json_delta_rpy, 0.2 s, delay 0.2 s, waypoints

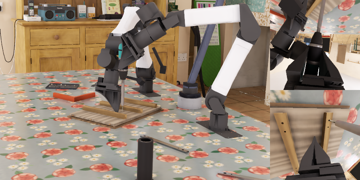R 344 48 32, 24 21 -95, 69 65 32, 0. L 348 107 205, 69 -46 -56, 55 83 0, 34. Camera 938 1542 473, -40 -89 -22, -92 40 2

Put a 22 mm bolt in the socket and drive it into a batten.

{"right": {"rotation": {"roll": -0.5, "pitch": 0.6, "yaw": 0.1}}, "left": {"position": {"x": 1.4, "y": 1.5, "z": -3.4}, "rotation": {"roll": 0.1, "pitch": 0.0, "yaw": 0.0}, "grip": 0.33}}
